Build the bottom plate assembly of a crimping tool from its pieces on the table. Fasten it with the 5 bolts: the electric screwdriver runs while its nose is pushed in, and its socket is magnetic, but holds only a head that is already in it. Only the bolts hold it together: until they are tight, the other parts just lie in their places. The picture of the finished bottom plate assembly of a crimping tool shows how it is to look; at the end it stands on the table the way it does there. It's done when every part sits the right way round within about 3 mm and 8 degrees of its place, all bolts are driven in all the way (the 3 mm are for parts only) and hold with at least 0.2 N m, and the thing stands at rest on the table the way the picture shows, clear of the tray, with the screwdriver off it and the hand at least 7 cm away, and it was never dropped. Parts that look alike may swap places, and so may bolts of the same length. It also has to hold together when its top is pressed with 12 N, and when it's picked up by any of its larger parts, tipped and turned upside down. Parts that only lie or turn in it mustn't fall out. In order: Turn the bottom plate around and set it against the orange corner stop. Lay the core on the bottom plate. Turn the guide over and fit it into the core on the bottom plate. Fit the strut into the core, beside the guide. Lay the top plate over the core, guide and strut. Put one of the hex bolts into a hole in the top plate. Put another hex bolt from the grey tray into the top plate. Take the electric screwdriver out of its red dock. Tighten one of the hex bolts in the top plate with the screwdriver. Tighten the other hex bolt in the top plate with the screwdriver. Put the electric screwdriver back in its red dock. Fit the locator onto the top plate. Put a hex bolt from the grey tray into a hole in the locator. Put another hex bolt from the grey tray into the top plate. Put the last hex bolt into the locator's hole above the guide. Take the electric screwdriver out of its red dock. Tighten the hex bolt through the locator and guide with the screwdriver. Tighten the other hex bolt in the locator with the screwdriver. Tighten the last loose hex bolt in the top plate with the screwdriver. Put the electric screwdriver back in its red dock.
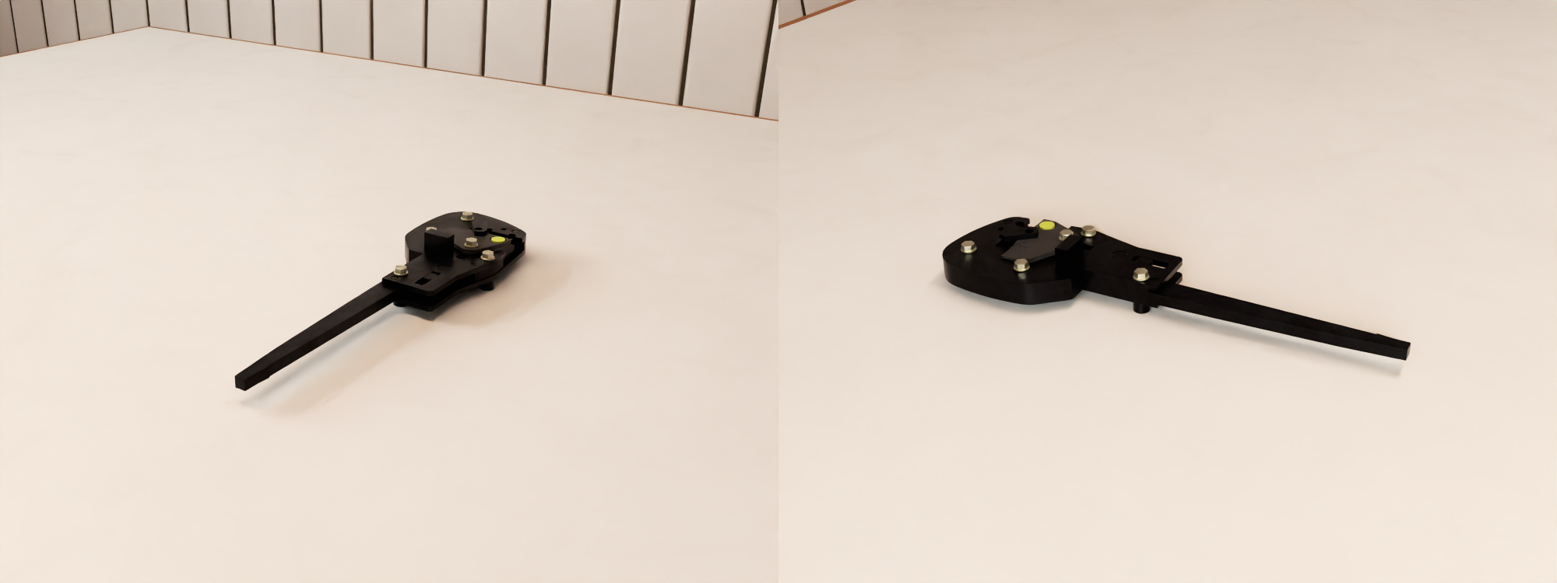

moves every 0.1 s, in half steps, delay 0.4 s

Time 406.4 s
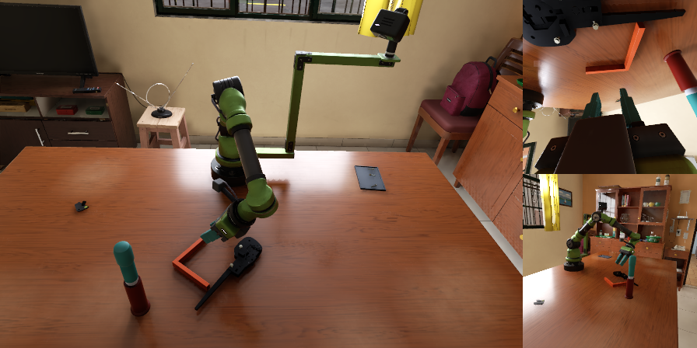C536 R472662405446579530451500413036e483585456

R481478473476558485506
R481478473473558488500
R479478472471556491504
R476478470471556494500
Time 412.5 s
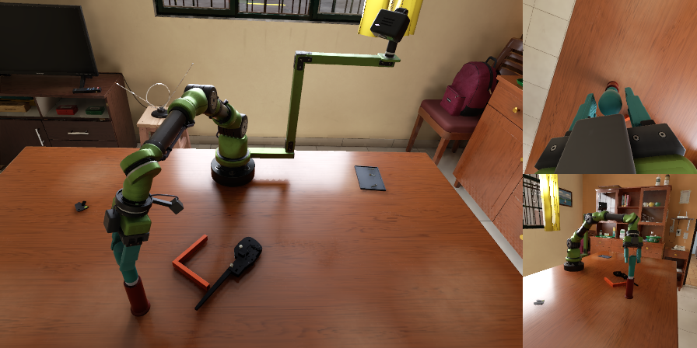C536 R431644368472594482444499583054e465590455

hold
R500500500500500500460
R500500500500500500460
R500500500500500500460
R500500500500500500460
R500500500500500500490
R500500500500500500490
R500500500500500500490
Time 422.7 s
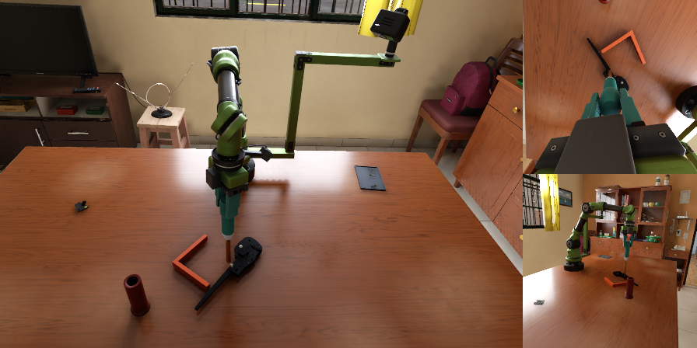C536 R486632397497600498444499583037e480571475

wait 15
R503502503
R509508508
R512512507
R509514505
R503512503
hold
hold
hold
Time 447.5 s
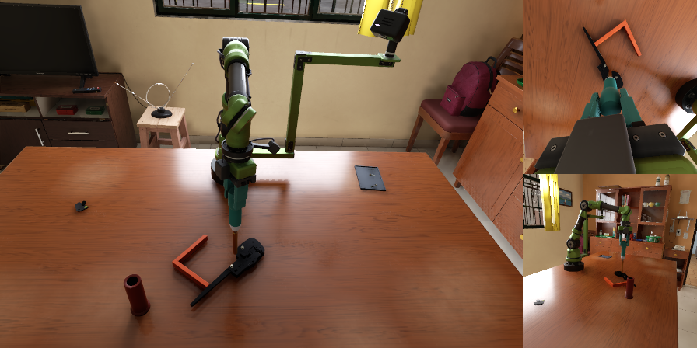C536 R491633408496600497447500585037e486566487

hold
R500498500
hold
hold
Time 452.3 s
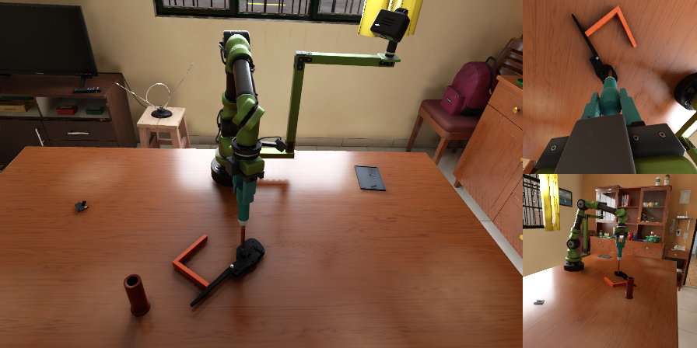C536 R495637414497600498447500585037e486565491

R500506500
hold
R500506500
R500508500
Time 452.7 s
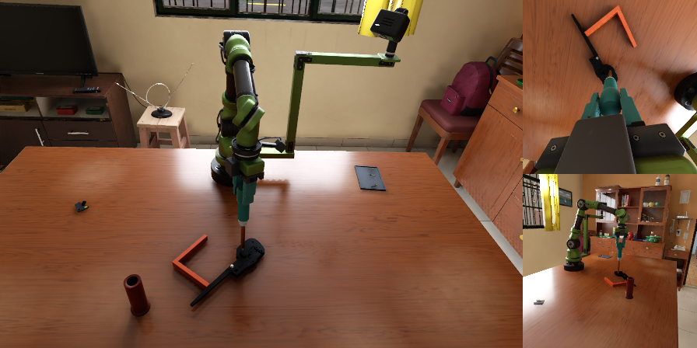C536 R495637414496600498447500585037e486565491

hold
R500506503
hold
R502504501
R500506500
hold
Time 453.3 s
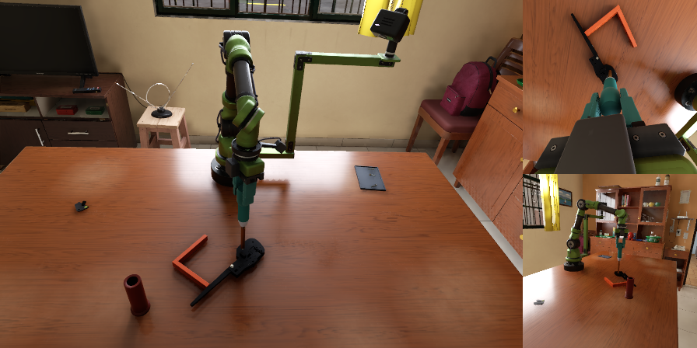C536 R495638414496600498447500585037e486565490

R500506500
hold
R500508500
hold
hold
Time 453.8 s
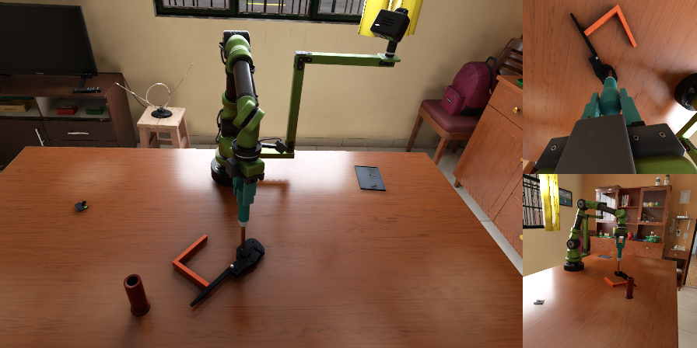C536 R495638414496600498447500585037e486565491

hold
hold
hold
R500508500
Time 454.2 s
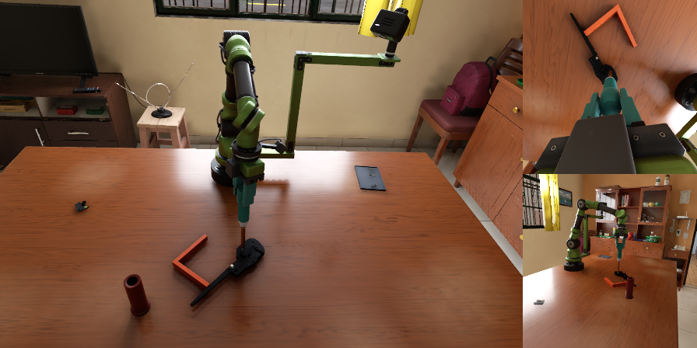C536 R495639414496600498447500585037e486565490

hold
hold
hold
hold
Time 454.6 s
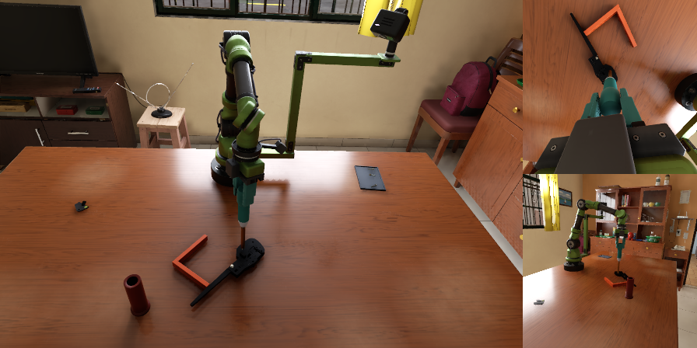C536 R495639414496600498447500585037e486565490

hold
R500508500
hold
hold
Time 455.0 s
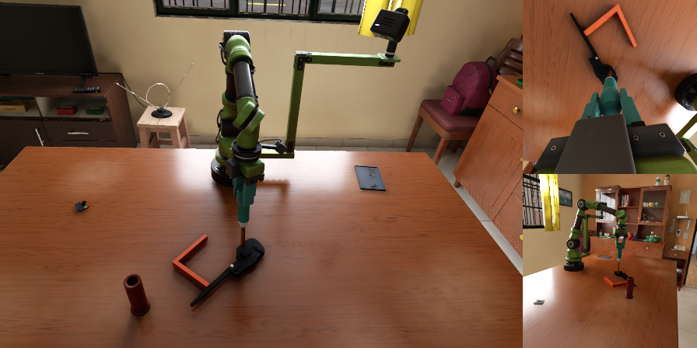C536 R495639414496600498447500585037e486565490

hold
hold
hold
R500508500
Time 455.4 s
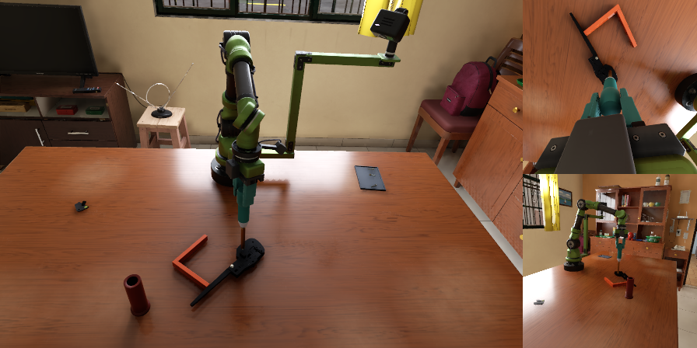C536 R495639414496600498447500585037e486565490

hold
hold
hold
hold
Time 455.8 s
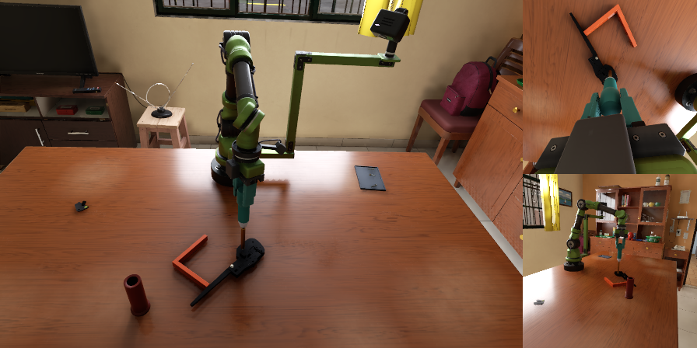C536 R495639414496600498447500585037e486565490

hold
R500508500
hold
hold
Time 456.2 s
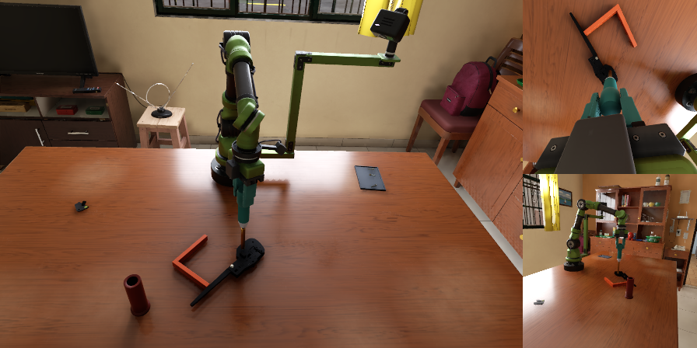C536 R495639414496600498447500585037e486565490

hold
hold
R500508500
hold
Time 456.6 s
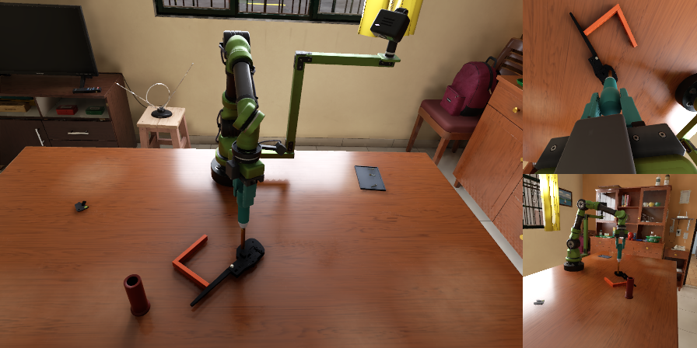C536 R495640414496600498447500585037e486565490

hold
hold
hold
hold
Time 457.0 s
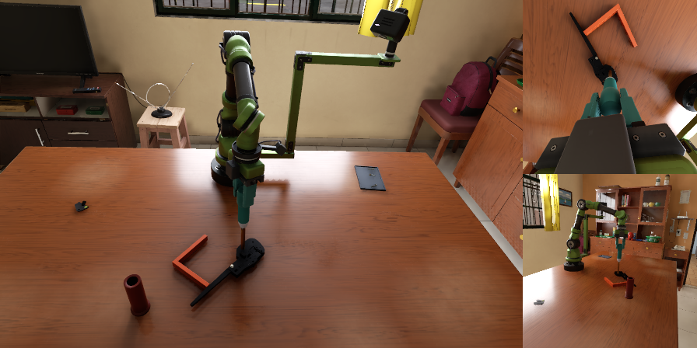C536 R495640414496600498447500585037e486565490

R500508500
hold
hold
hold
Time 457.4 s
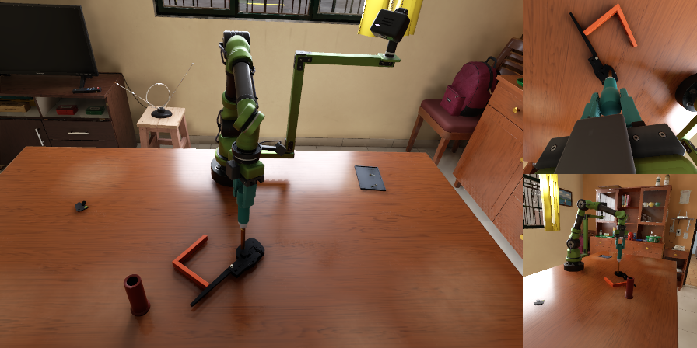C536 R495640414496600498447500585037e486565490

hold
hold
hold
hold
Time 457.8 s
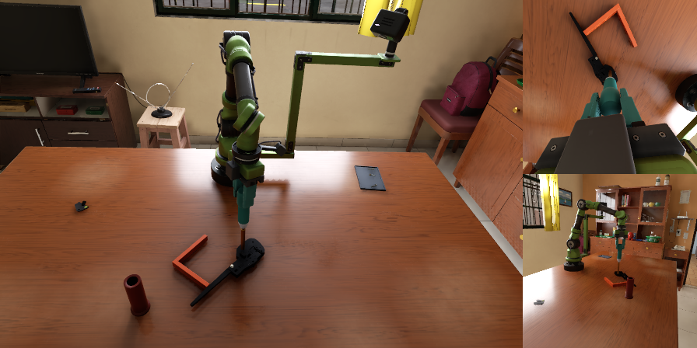C536 R495640414496600498447500585037e486565490

hold
hold
hold
R500508500
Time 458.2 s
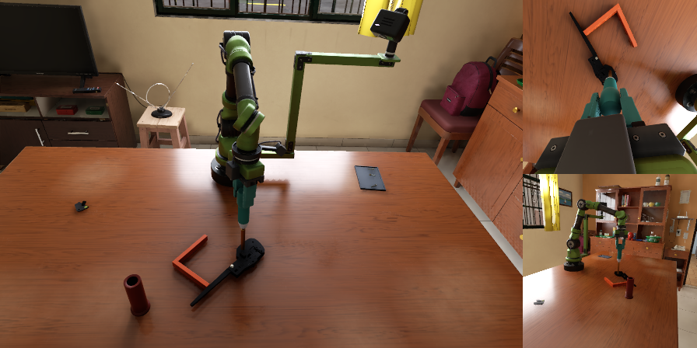C536 R495640414496600498447500585037e486565490

hold
hold
hold
hold
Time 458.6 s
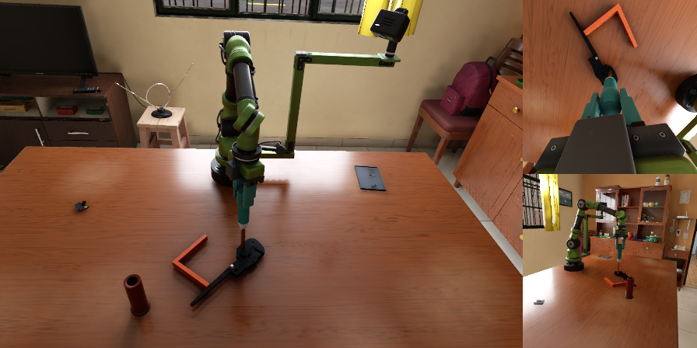C536 R495640414496600498446500584037e486565490

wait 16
R500504500
R500502500
R500500500500498500500
R500498500500494500500
R500498500500490500500
hold
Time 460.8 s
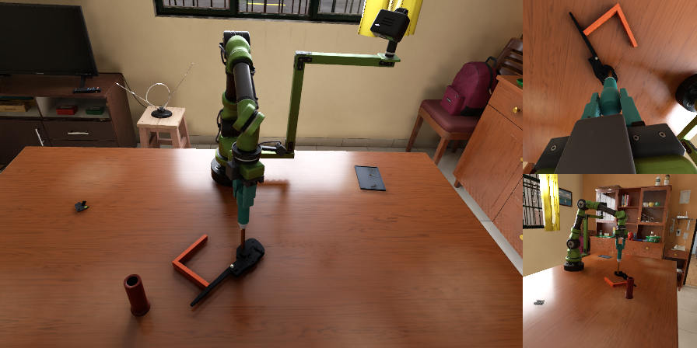C536 R495640414496600498447500585037e486565490

R500498500500506500500
R500498500500512500500
R502498501500500500500
R502496501500490500500
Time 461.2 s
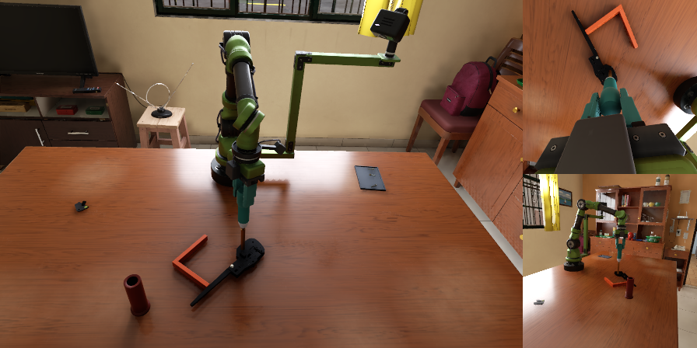C536 R495640414496600498443500582037e486565490

R500496500500500500500
R500494500500510500500
R500494500500500500500
R500494500500490500500
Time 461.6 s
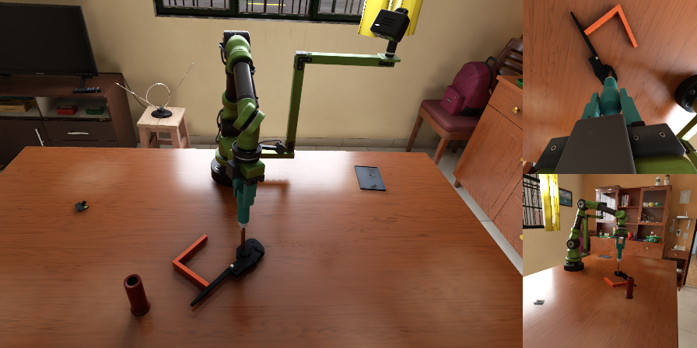C536 R495640414496600498443500582037e486565491

R500494500500500500500
R500494500500510500500
R500496500500500500500
R500496500500490500500
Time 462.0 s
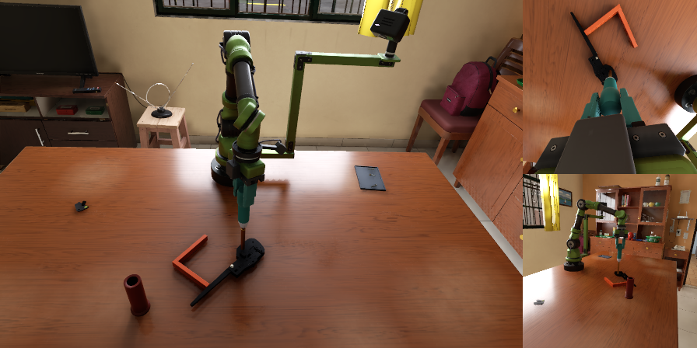C536 R495639414496600498443500582037e486565491

R500496500500500500500
R500496500500510500500
R500496500500500500500
R500496500500490500500
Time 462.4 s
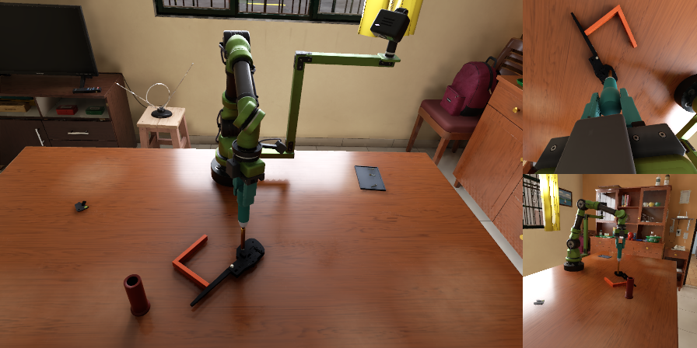C536 R495639414496600498444500583037e486565491

R500494500500500500500
R500494500500512500500
R500496500500512500500
hold
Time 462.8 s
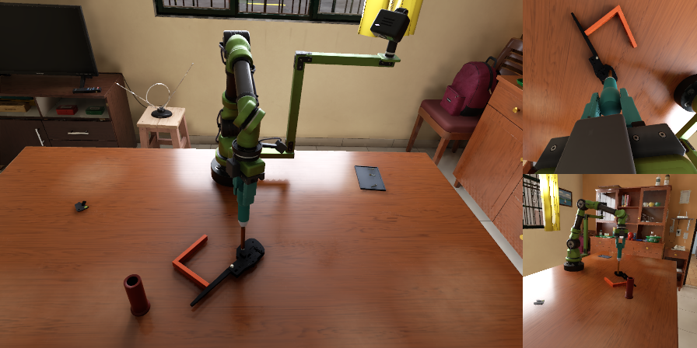C536 R495638414496600498443500582037e486565491

hold
hold
hold
hold
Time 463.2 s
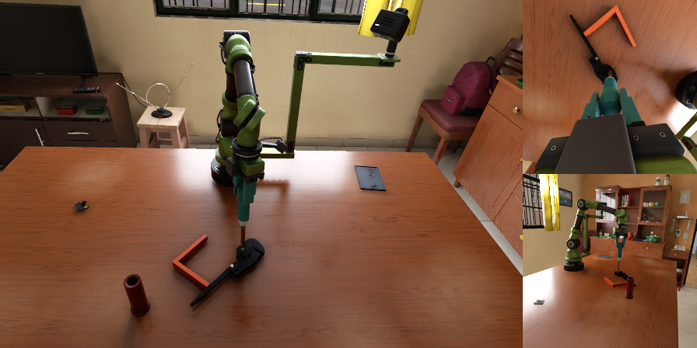C536 R495638414496600498449500586037e486565491

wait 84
R500486500
R498470499
R491456492499500502500
R479448482496498505500
R459450468494498508500
R441460458494498510500
R429468451493498512500
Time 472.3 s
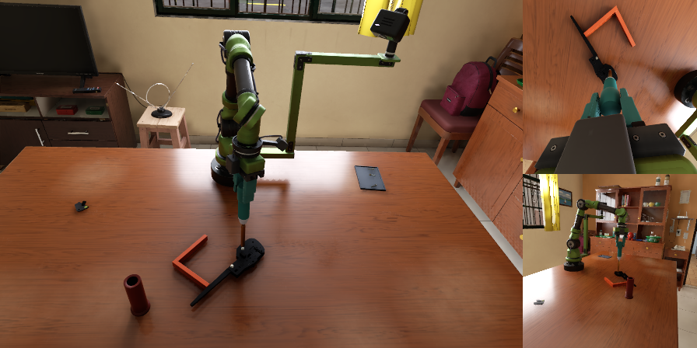C536 R495635414496600498449500586037e486565491

R423470446490498515500
R420470443490498515500
R420468443490498515500
R420466443490498515500
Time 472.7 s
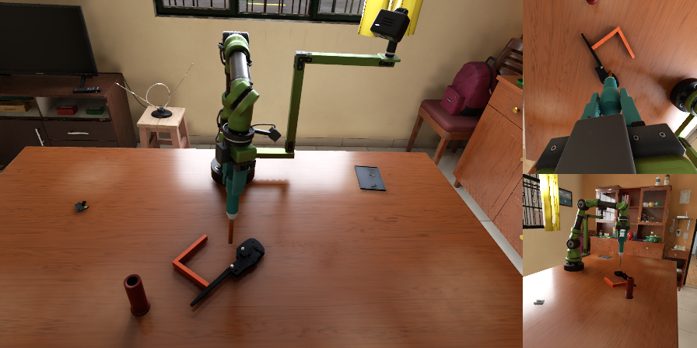C536 R487625408491599495448500585037e485566489

R422466443490496515500
R428470445490496515500
R436474449491498514500
R449494458494500510500
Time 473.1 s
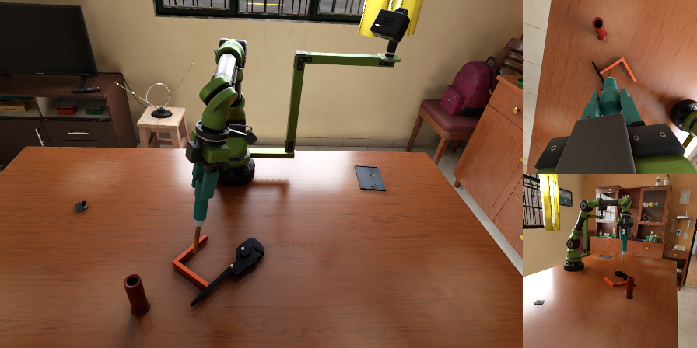C536 R470619396481597488446500584037e484569481

R462516471495498506500
R477524484
R488520493499500502500
R497510497
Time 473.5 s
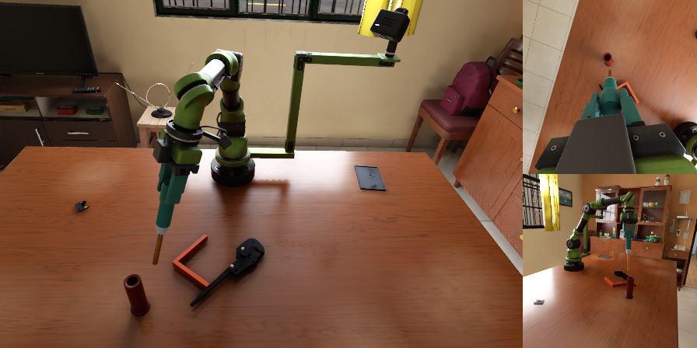C536 R454613384471594481445500583037e481574471

R498502499
R500498500
hold
hold
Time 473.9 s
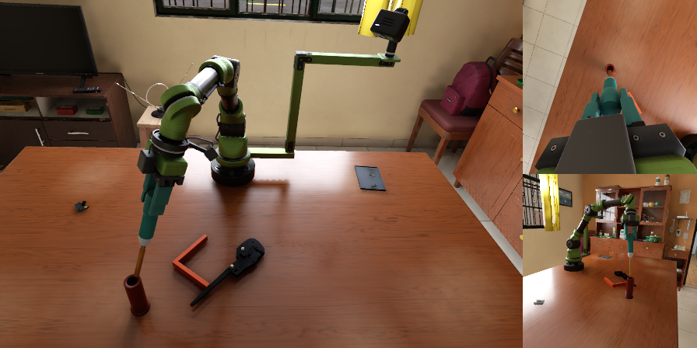C536 R448617380468593479444500583037e479576468

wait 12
R498502499
R495510496
R492518494
R491520495
